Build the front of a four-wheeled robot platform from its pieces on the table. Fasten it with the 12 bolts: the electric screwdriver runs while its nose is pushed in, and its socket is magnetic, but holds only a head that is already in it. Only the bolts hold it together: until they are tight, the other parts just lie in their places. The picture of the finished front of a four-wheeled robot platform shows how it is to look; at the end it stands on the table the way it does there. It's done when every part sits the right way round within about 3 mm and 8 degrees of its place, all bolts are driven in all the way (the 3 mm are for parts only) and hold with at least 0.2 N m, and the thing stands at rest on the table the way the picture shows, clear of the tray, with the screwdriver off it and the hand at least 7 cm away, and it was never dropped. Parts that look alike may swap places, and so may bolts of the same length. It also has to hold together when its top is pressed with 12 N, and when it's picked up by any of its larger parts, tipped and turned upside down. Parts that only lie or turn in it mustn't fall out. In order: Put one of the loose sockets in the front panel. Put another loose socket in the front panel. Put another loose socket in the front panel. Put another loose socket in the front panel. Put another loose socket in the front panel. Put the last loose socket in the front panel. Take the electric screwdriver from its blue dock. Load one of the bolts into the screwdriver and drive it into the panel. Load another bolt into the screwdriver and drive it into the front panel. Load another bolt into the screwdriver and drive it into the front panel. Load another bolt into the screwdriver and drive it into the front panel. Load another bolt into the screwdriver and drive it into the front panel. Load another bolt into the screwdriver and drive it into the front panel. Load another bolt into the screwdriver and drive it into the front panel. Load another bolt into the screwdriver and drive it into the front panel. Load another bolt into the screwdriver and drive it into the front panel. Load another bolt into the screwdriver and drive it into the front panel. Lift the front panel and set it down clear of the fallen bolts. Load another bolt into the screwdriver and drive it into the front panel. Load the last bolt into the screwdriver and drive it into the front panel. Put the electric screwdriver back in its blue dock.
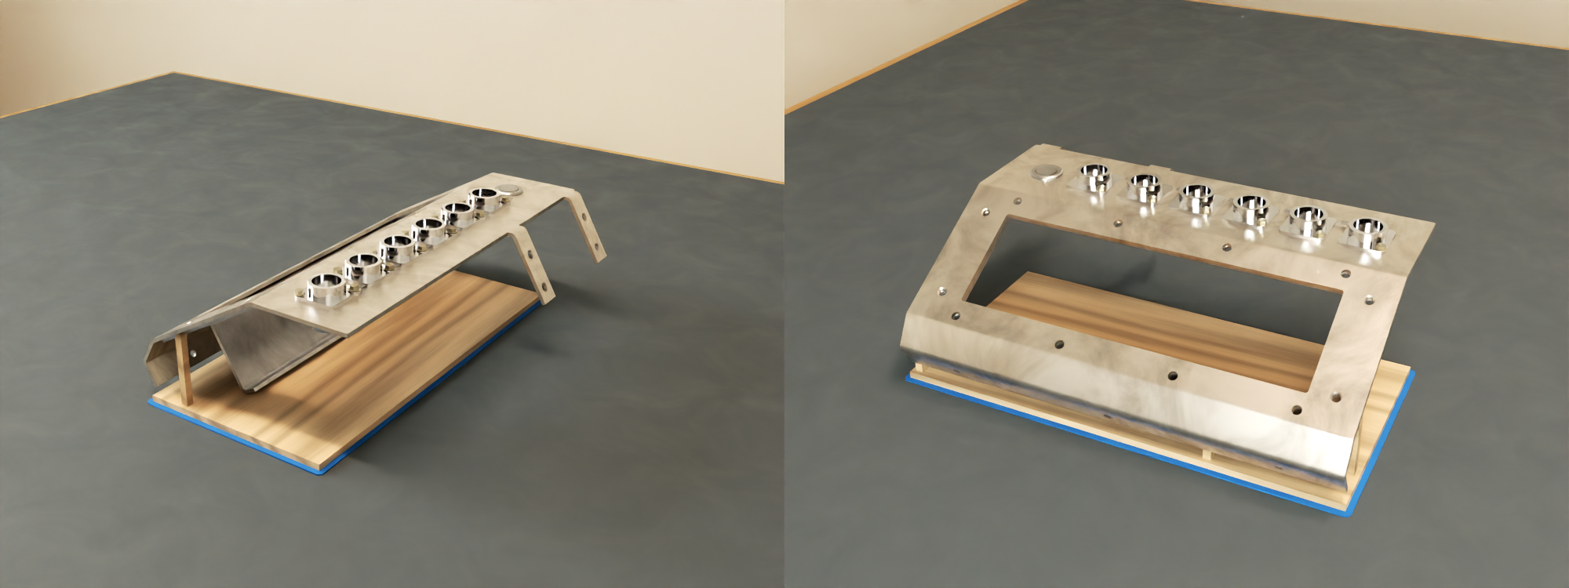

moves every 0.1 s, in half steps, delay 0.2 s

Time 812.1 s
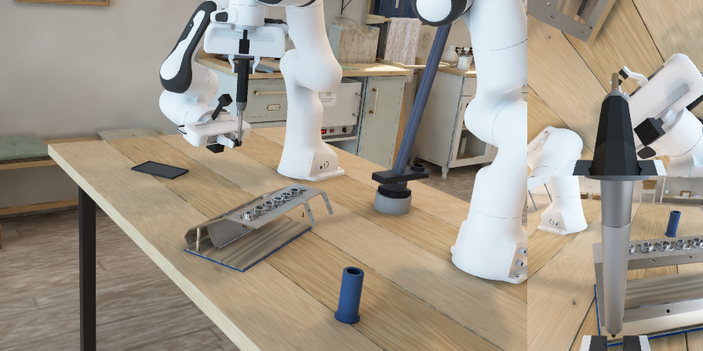C518 R493604635572521434433499426010e509491701 L493558634501600501400501500028e594497570

hold
hold
hold
hold
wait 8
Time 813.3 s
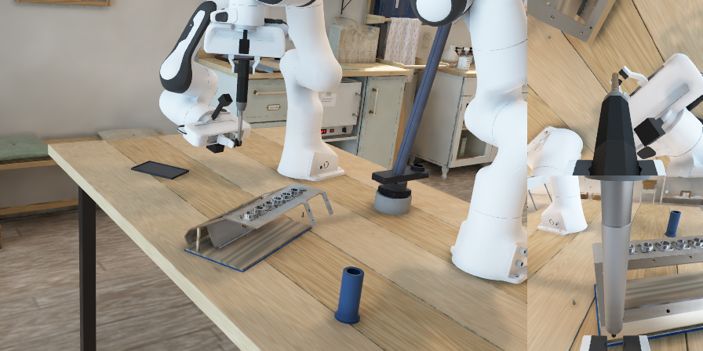C518 R493604635572521434433499426010e509491701 L493558634501600501400501500028e593497570

hold
hold
hold
hold
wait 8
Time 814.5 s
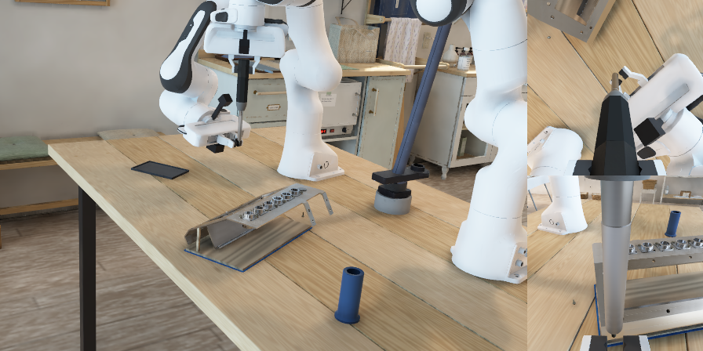C518 R493604635572521434433499426010e509491701 L493558634501600501400501500028e593497570

hold
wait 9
R495500506 L501492499
R484500515500500500503 L501480499
R473502527499498510500 L510480480
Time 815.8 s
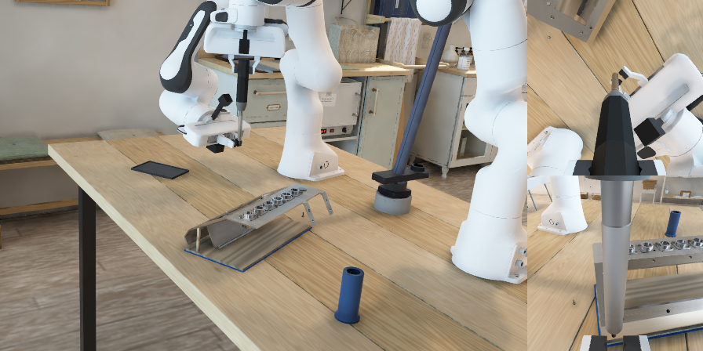C518 R493604635572521434433499426010e509491701 L493558634501600501400501500028e593497570

R465508538497494524500 L524494454
R476512532493488546500 L535508426
R499516516490480567500 L543516415500500500500
R520518502491470581500 L547516407
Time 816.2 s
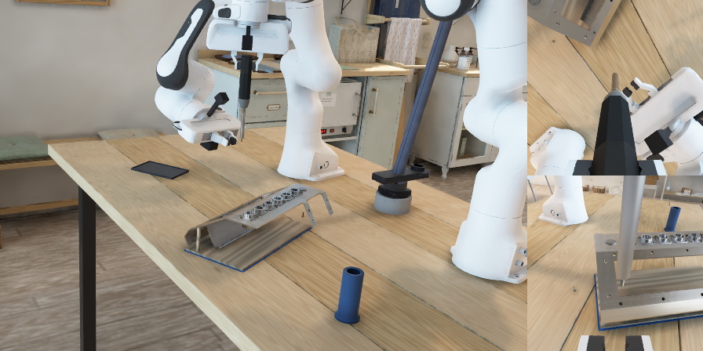C518 R486606641571529436435490424013e510490704 L496556628501600502400501500028e602491568

R524520500492462585500 L549516409499498501500
R523518499495456582500 L547514410
R521518501500452579500 L546516412
R523520502504448575500 L544518408
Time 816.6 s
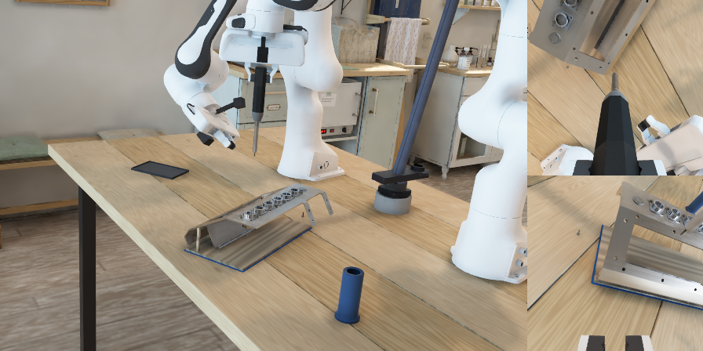C518 R490609642559562447471455415013e527484708 L506560609500600502400500500028e621484575

R521520503507442572500 L544516410499500501500
R521518503513436569500 L541518420
R521518501517434564500 L536524435
R521516501522434556500 L524528457
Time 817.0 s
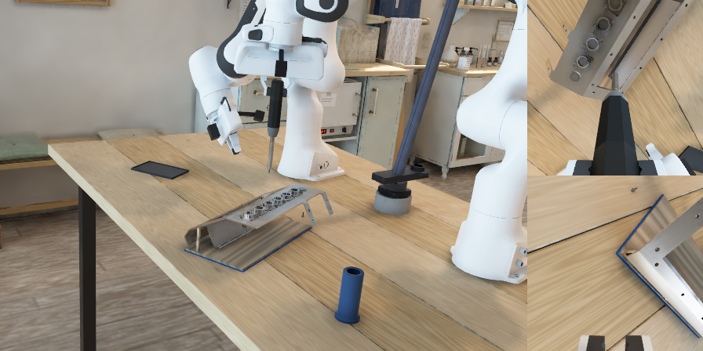C518 R494614643535588469531457415013e538482710 L515564590499600502400499500028e634483582

R520516502523438549500 L510528480
R517512502520450537500 L503520497
R513508501515466522500
R506504500509482511500
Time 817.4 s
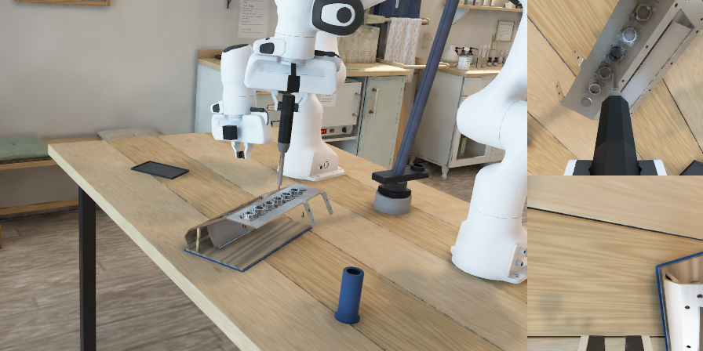C518 R497616643510599491573487433013e542482710 L519569582499600502400499499028e635483583

hold
R500500500500498500500 L500498500
hold
R500500500
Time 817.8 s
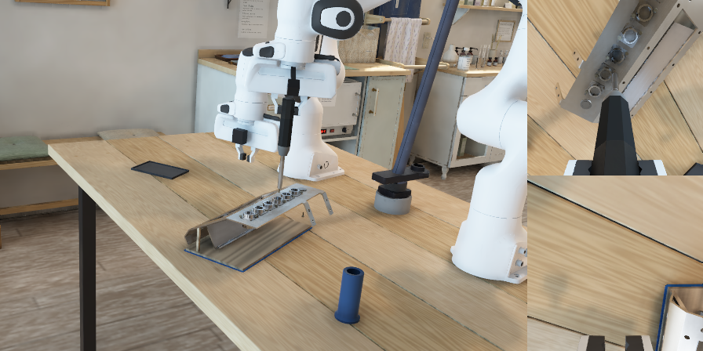C518 R499618644500600500584500446013e543483709 L520570583499600501400499499028e635483583

hold
hold
hold
L500502500
L500508500
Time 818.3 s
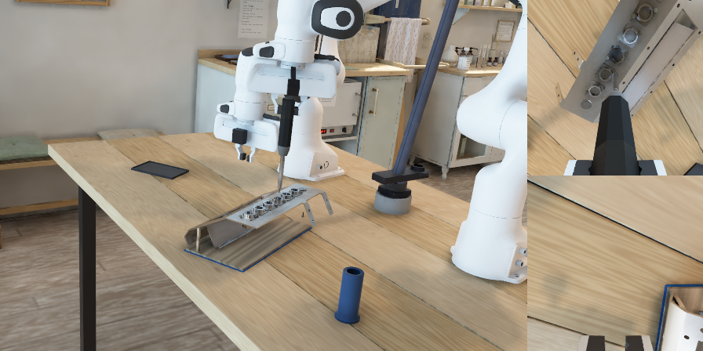C518 R499618644500600499585500447013e543483709 L520570583499600501400499499028e635483583

L500514500
L500514500
L500510500
hold
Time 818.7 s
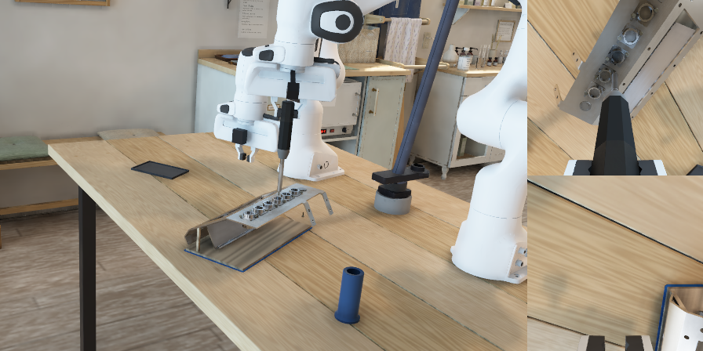C518 R499618644500600499585500447013e543483709 L520573583499600501400499500028e634483582

hold
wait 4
L500496500
L500494500
L500494500
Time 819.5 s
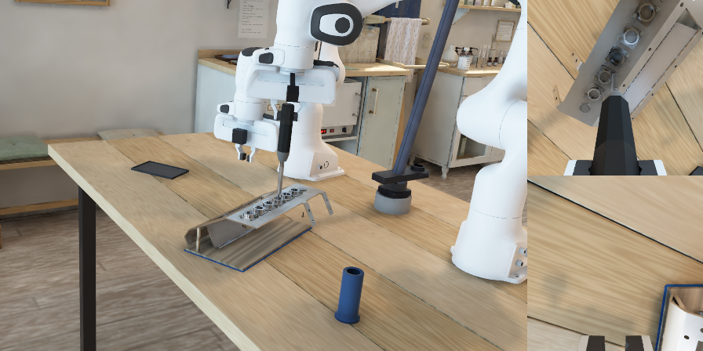C518 R499618644500600499585500447013e543483709 L520574583499600501400499499028e633483582

hold
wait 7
L500500500
L500504500
L501506501
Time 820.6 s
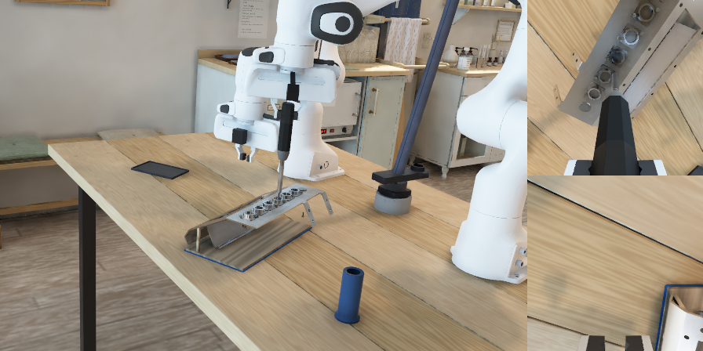C518 R499618644500600499585500447013e543483709 L520573583499600501400499499028e634483582

L500504503
hold
hold
hold
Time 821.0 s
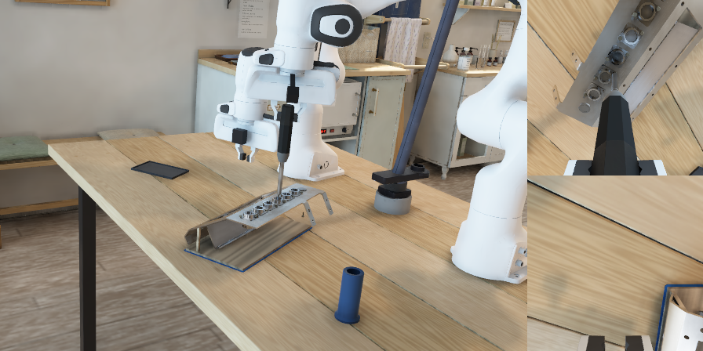C518 R499618644500600499585500447013e543483709 L520574583499600501400499499028e633483581

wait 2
L500500500
hold
L500502500
L500504500
L501506499
hold
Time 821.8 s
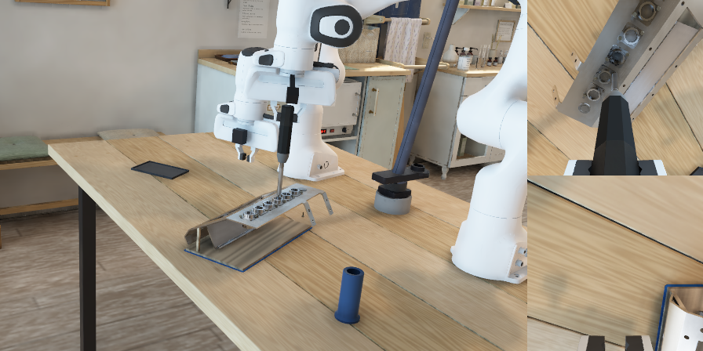C518 R499618644500600499585500447013e543483709 L519575583499600501400499499028e633483581

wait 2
L500504500
hold
L500508500
L501510499
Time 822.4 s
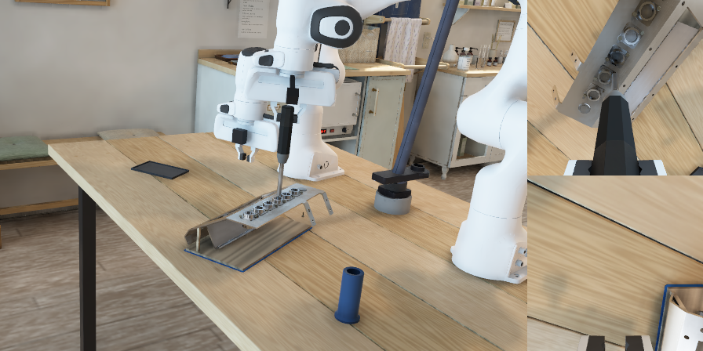C518 R499618644500600499585500447013e543483709 L519575583499600502400499499028e633483581

L501512499
L501512499
hold
hold
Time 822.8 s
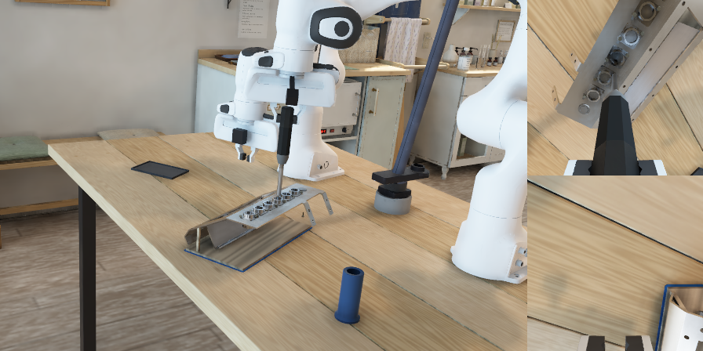C518 R499618644500600499585500447013e543483709 L519576583499600501400499499028e633483581

hold
hold
hold
L500510500
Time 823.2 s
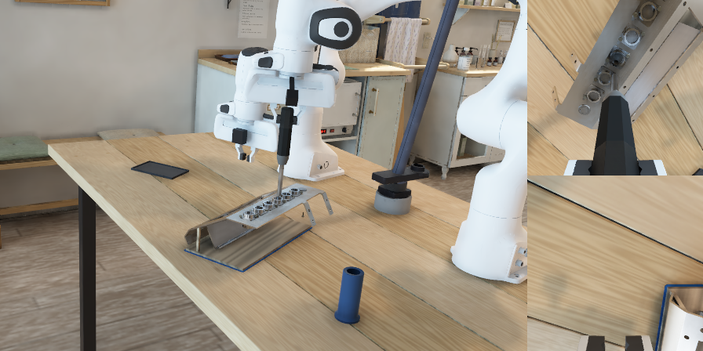C518 R499618644500600499585500447013e543483709 L519576583500600501400500499028e632483581

L500514500
hold
L503514500
hold
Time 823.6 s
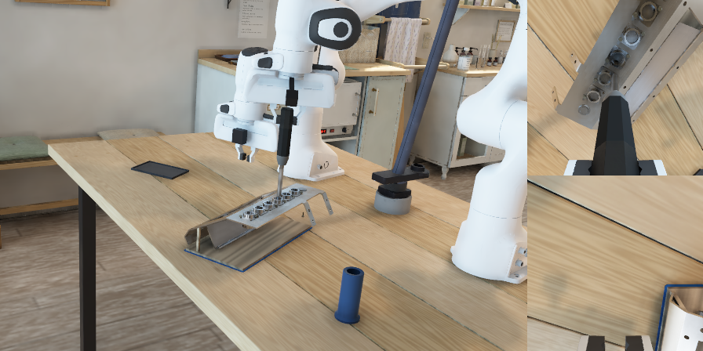C518 R499618644500600499585500447013e543483709 L519576583500600501400500499028e632483581

hold
L500516500
hold
hold
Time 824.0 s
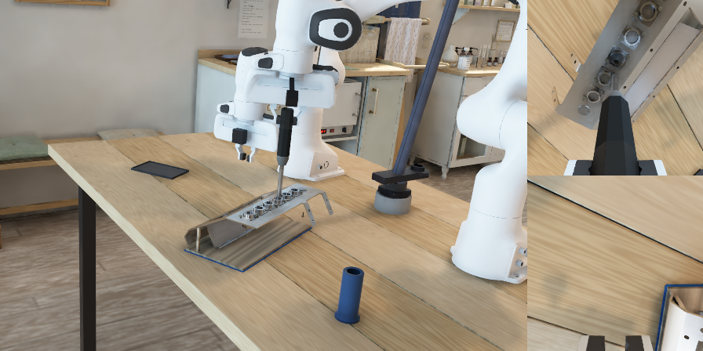C518 R499618644500600499585500447013e543483709 L519576583500600501400500499028e632483581

hold
hold
hold
hold
